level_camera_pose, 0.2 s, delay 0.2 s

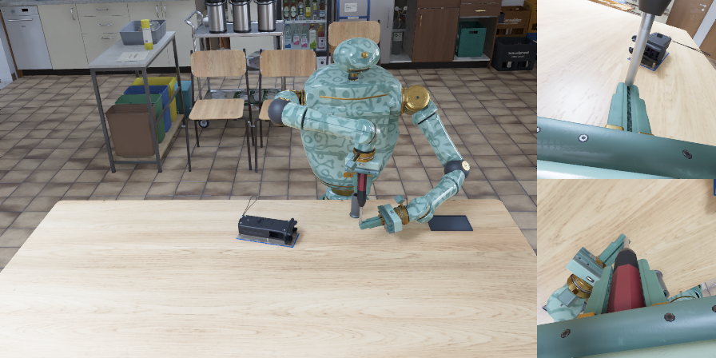R 278 865 1471, 1 100 3, -92 0 40, 30. L 288 1011 1474, -98 16 -15, -15 0 99, 2. Base. Camera 1078, -2 48 87, 100 4 0
R570716618501600503408500540030 L572753618402516485485500599002 B500500500

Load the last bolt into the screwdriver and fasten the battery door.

R570717618501600502408500540000 L572752619402516485485500599017
